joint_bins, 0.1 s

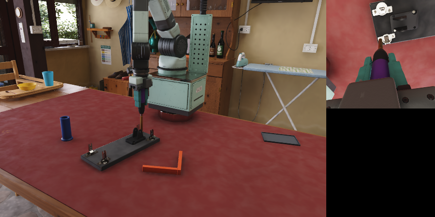R joints 11 29 16 139 -30 15 -48, 312 -10 916, -1 0 -100, 99 -16 -1, 30. Camera 1125 572 1240, -82 -47 -33, -51 86 2

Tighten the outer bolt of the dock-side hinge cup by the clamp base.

128 128 127 128 128 127 128 1
